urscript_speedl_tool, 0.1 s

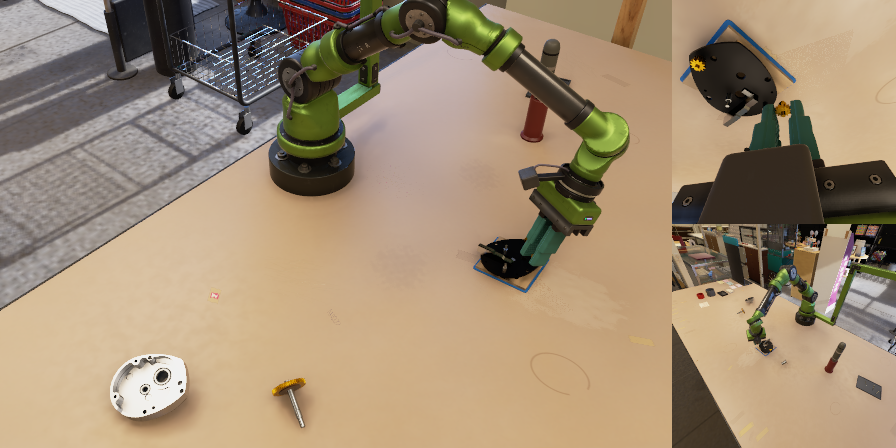R 321 772 798, -32 94 -13, 39 0 -92, 14. Camera 841, 0 66 75, 100 0 0

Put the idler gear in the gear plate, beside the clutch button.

speedl(in_tool([0.046, -0.045, -0.022, -0.50, 0.00, -1.37]), a=5)
rq_move(255)
